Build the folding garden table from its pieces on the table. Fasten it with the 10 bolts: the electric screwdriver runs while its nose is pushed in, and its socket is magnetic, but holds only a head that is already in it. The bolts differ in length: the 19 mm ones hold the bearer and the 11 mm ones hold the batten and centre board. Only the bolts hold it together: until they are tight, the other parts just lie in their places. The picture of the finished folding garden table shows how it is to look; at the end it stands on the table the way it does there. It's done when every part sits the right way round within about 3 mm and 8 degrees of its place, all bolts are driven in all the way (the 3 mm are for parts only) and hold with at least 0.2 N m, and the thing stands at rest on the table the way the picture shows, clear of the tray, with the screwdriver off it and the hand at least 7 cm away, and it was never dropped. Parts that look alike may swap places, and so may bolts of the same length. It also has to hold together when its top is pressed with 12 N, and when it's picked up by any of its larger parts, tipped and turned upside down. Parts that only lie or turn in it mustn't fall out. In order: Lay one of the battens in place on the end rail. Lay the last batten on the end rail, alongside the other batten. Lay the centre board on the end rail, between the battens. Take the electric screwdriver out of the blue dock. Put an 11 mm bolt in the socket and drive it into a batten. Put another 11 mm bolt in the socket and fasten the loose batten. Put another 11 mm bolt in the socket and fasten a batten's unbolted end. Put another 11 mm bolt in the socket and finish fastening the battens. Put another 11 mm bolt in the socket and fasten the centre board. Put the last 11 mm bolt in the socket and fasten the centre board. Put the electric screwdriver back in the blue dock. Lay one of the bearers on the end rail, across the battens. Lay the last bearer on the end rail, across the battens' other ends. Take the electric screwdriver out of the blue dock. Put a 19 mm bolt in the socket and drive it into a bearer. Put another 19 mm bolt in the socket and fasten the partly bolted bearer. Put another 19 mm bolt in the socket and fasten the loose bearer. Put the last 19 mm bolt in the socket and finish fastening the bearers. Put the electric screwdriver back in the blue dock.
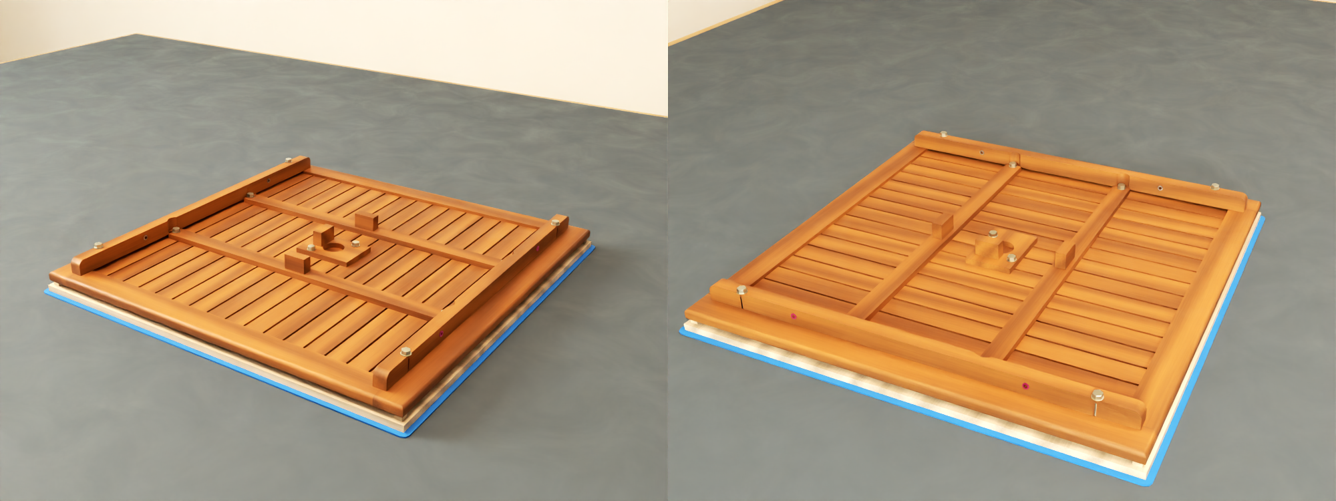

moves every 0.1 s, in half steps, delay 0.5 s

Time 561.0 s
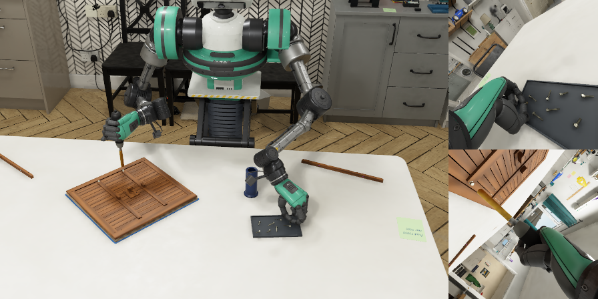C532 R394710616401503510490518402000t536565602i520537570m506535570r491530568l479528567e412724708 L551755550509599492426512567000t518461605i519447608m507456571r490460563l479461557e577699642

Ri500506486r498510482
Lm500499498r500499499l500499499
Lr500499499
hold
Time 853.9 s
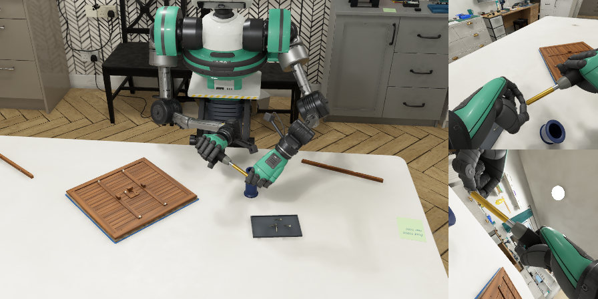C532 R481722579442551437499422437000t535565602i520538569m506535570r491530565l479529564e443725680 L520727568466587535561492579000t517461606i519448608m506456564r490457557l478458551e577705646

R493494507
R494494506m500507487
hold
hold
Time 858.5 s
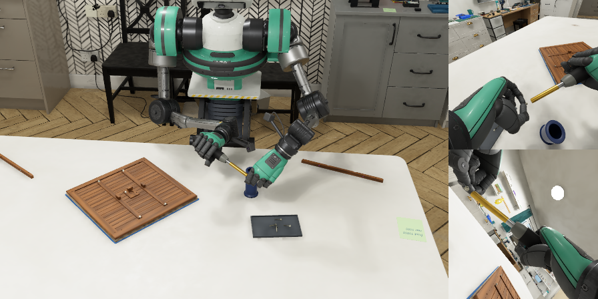C532 R479721581441551437500422437000t535565602i520538569m506535570r491530566l479529564e441726681 L519727568466587535561492579000t517461606i519448608m506456564r490457557l478458551e577705646

R501500503494500501500m500508487
hold
hold
Rt498504498
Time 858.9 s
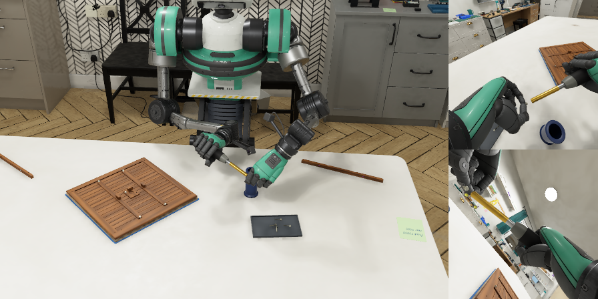C532 R479721581440545434500417444000t535565602i520538569m505535570r491530565l479529564e441726681 L519727568466587535561492579000t517461606i519448608m506456564r490457557l478458551e577705646

Rm501508487
hold
hold
hold
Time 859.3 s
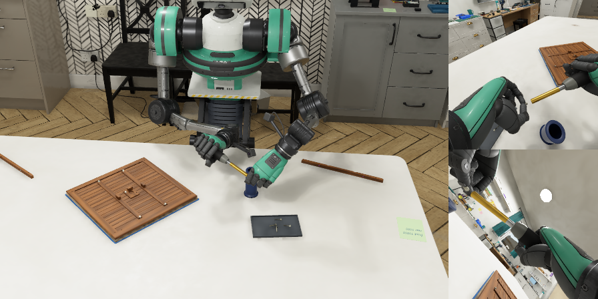C532 R479722582439541432500414448000t535565602i520538569m505535570r491530565l479529564e441726681 L519727568466587535561492579000t517461606i519448608m506456564r490457557l478458551e577705646

hold
hold
R499498502
hold
Rr500511489
hold
hold
hold
Rm500507487
hold
Rr499511489
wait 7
Rm499508487r498511489
hold
hold
Rt499504497
hold
hold
Rm500508487
hold
R501494498493498503500r499511490
R503492495486496510500t499503498m501507487
R504490493482494512500
R504490493481492514500
R505490492480492516500r500511489
R507490490479492517500
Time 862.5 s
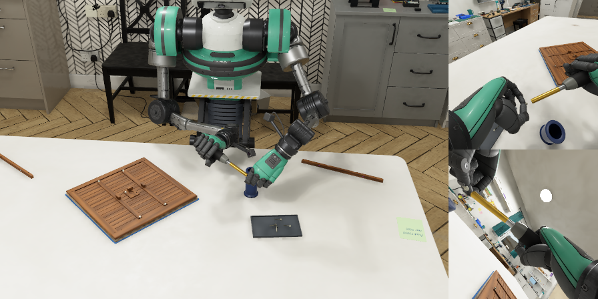C532 R479721582439541432500414448000t535566601i520538569m505535570r491530566l479529564e441726681 L519727568466587535561492579000t517461606i519448608m506456564r490457557l478458551e577705646

R507494493
R505498496495498504500r499511489
hold
R503498499
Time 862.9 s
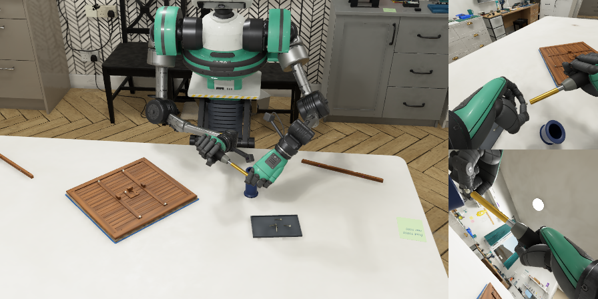C532 R480719580439526425511409460000t535565601i520538569m506535570r491530566l479529564e438725679 L519727568466587535561492579000t517461606i519448608m506456564r490457557l478458551e577705646

Rt498504499
R503500499502500497500
R502502501509502494500 L499498502
R501506503514506490500
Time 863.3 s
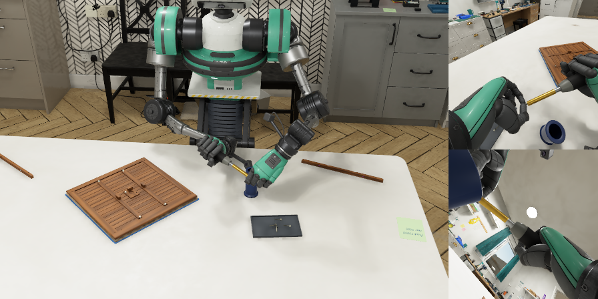C532 R481718579440515421519407468000t535565601i520538569m506535570r491530566l479529564e437724677 L519727568466587535561492579000t517461606i519448608m506456564r490457557l478458551e577705646

R501506506518506488500m500508487
R501508506519506486500t499504497
R501508506520508484500
R502506504519508486500
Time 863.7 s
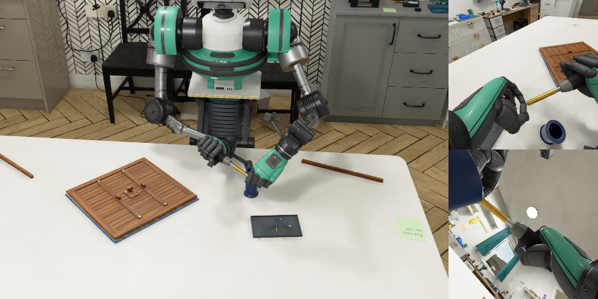C532 R481718578440516421518407468000t535565603i520538569m506535570r491530566l479529564e438724677 L520727568466587535561492579000t517461606i519448608m506456564r490457557l478458551e577705646

R502506504519508486500
R502506504519506486500
R501506506517506485500
R501506506517508485500
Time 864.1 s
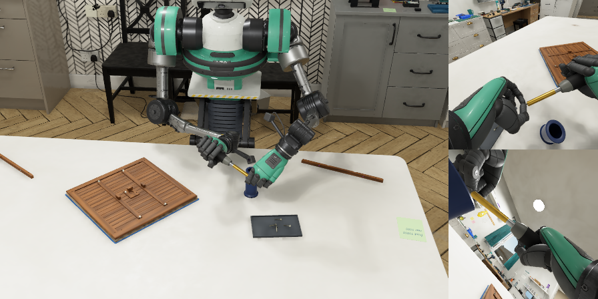C532 R481721579440530426509410457000t535565603i520538569m506535570r491530566l479529564e440725679 L520727568466587535561492579000t517461606i519448608m506456564r490457557l478458551e577705646

R501506506519508486500t498504497r498511489
R504506505519508486500
R504506505519506486500e511496490
R503504507519506486500e503492481
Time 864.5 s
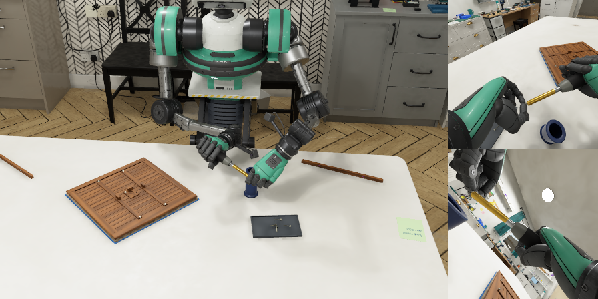C532 R481723580440544433499416446000t535565602i520538569m506535570r491530566l479529564e444726681 L520727568466587535561492579000t517461606i519448608m506456564r490457557l478458551e577705646

hold
Rr499511489
R502498501m499507487
hold
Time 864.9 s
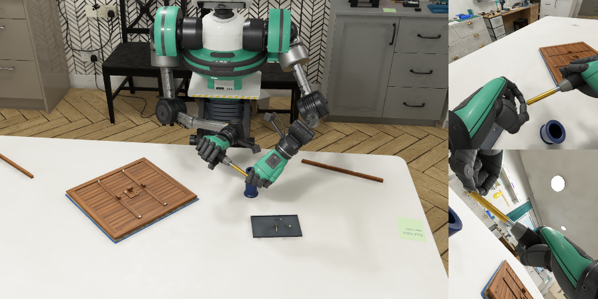C532 R481725581442557442488424437000t535565602i520538569m506535570r491530566l479529564e448726682 L520727568466587535561492579000t517461606i519448608m506456564r490457557l478458551e577705646

Rt499504498
hold
hold
R502498501m500508487
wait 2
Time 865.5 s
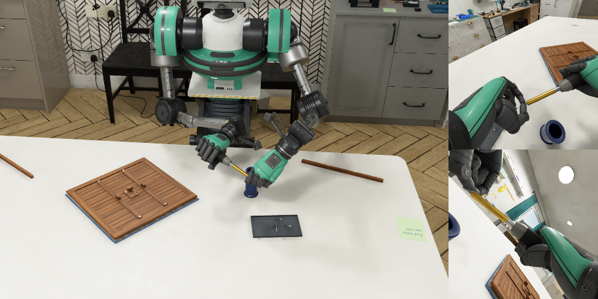C532 R482726582444564447483429432000t535565601i520538569m505535570r491530566l479529564e448725680 L520727568466587535561492579000t517461606i519448608m506456564r490457557l478458551e577705646

hold
Rm501507487r500511488
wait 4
R499496502r499511489
R498496503
R497496505
R494494506
R493494507
R490494508
Rm500508487
hold
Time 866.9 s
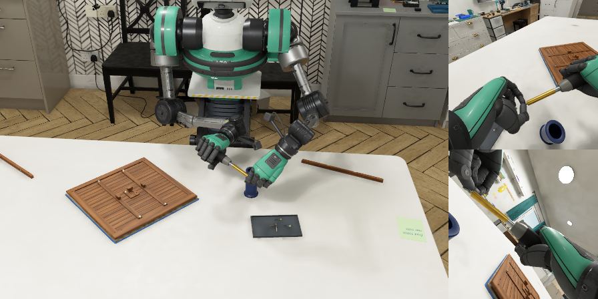C532 R481726583444564447483429432000t535565602i520538569m506535570r491530565l479529564e447725680 L519727568465587535561493579000t517461606i519448608m506456564r490457557l478458551e577705646

R499498502
Rr498511489
Rl500512483
L499500502
